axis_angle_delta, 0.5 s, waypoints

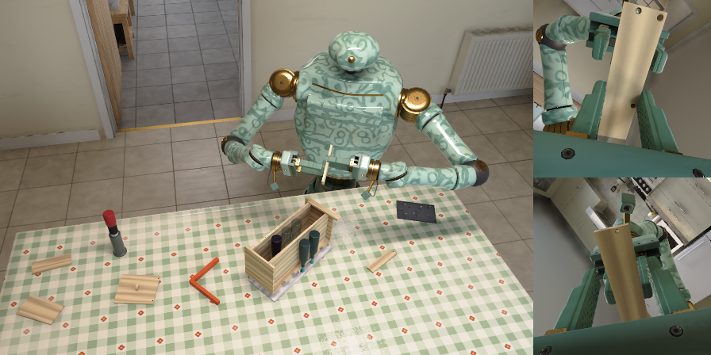R 441 -23 329, 0 100 1, -50 1 -87, 47. L 410 10 348, 0 -100 0, 50 0 86, 32. Base. Camera 1584 138 1318, -71 -21 -67, -29 96 1

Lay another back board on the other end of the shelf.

right position: 0.1 1.4 -0.1; rotation: 0.27 0.68 -0.68 0.7
left position: 0.0 0.0 0.0; rotation: -0.76 -0.65 0.00 0.1; gripper: 0.0
